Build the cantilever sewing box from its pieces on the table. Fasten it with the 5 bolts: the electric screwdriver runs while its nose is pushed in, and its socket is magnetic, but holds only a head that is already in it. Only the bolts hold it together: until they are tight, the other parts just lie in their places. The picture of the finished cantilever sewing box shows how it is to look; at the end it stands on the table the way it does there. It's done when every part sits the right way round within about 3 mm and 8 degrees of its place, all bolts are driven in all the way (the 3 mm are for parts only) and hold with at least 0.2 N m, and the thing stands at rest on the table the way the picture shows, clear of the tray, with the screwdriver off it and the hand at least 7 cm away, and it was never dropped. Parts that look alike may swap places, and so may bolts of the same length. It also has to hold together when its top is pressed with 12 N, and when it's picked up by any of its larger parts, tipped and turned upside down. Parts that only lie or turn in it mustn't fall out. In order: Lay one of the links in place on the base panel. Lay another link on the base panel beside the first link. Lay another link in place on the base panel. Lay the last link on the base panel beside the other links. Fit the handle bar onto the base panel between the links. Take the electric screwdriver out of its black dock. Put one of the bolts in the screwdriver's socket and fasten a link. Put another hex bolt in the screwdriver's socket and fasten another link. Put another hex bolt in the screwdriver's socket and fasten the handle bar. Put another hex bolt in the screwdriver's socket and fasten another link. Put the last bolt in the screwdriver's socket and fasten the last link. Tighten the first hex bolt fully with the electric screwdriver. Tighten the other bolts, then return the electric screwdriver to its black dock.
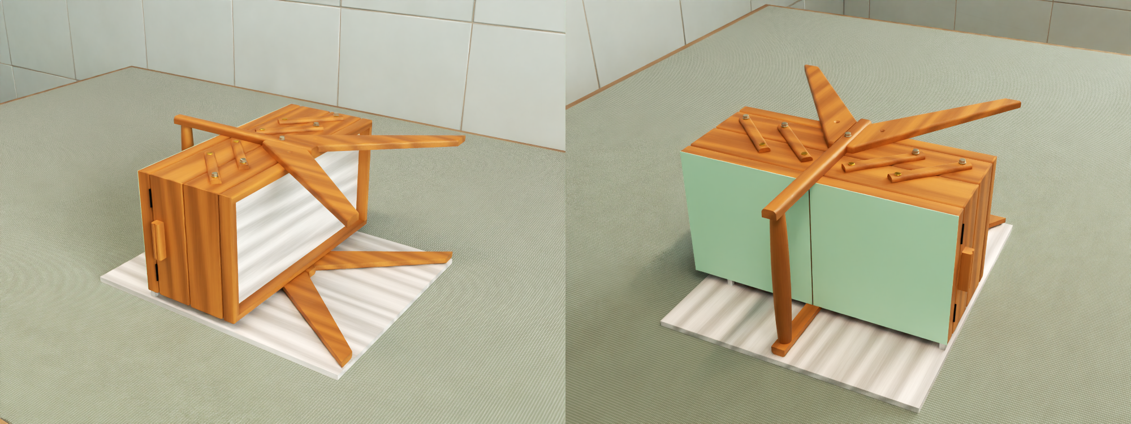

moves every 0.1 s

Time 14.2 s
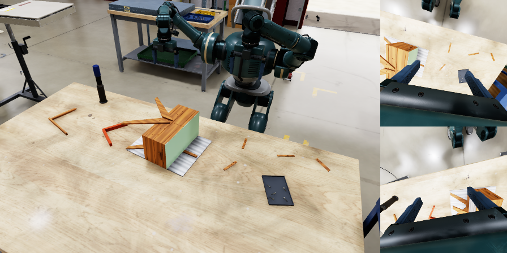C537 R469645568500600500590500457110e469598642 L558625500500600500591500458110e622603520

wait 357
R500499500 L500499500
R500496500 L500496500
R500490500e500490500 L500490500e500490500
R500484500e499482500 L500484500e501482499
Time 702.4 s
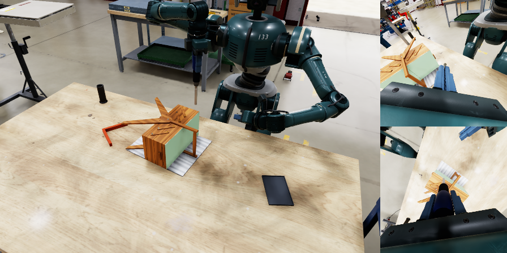C537 R509615491501600501528501404034e466576550 L549662478450542576583547529001e644641470

R545510477499492500500e528497468 L504503496512487498500
R545511478499493500500 L504504496512487498500
R544509478500493500500 L504506495512487498500
R544508477500492500500 L504507494512487498500
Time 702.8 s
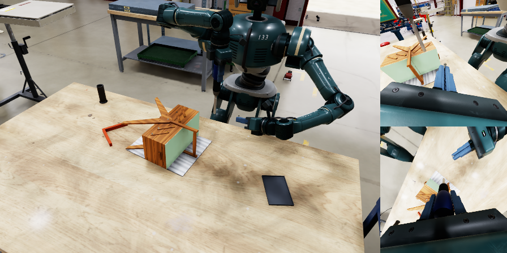C537 R529619481501600501539501408034e479576535 L551663476436530571576536554001e652644474

R543509478499492500500 L503508494512486497500
R539507481499493500500 L503509494512486497500
R529505487500495500500e526500485 L504509494512487498500
R518503492500497500500 L505510494511487498500
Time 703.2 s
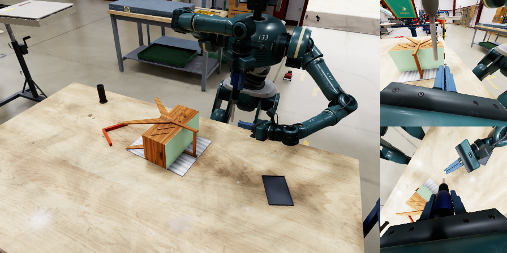C537 R546623473500600501548501412034e494577525 L553667473423520561564522574001e658647479

R508500496 L505510495511486497500
L503510496512487498500
L499510497511488498500
L493508500509489498500
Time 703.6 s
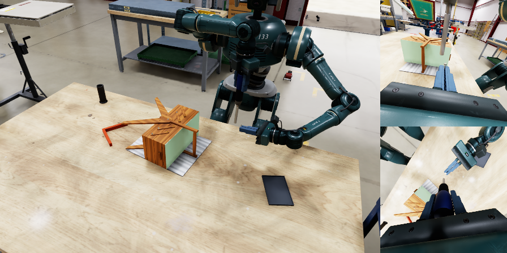C537 R548623472500600501549501413034e496577524 L554672471413514547548505587001e664649484

L488503504506493499500
L486500507
L491500504
hold
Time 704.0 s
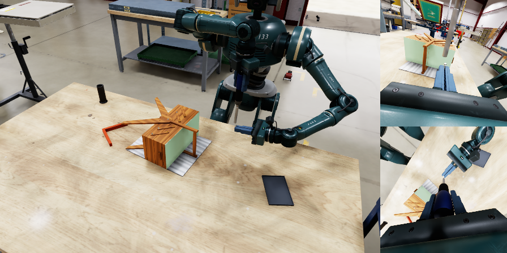C537 R548623472500600501549501413034e496577524 L549673473410512543543500590001e663651484

hold
hold
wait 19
R501500500
R504502502
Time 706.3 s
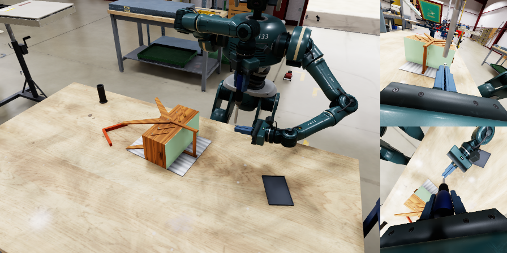C537 R548624472500600501549501413034e496577524 L549673473410512543543500590001e663651484

R506505503
R504506502
R500505502 L500499501
R499504501500500499500
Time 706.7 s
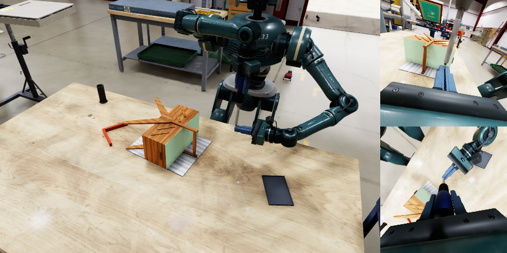C537 R549626473500600501549501413034e496578524 L549673473410512543543500590001e663650484

R499502501
R500501500
hold
hold
R500499501
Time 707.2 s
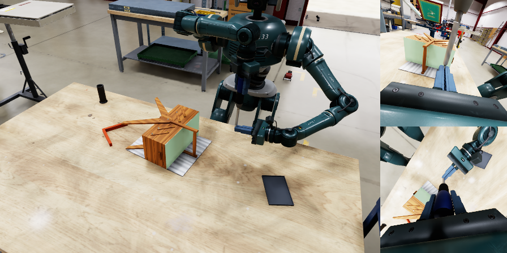C537 R549627473501600501549500413034e495579524 L549673473410512543543500590001e663650484

hold
hold
hold
R501500500
hold
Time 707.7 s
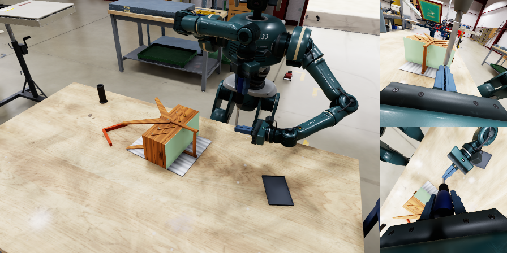C537 R549627473501600501549500413034e495579524 L549673473410512543543500590001e663650484

R500501501
R499501500500499500500
hold
R500500498 L500499500500500500500
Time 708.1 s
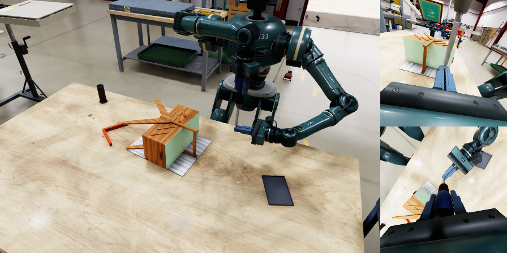C537 R549627473501600501550500413034e495579524 L549673473410513543543500590001e663650484

R501500499
R502500500 L500499500
R502500501
R501500502
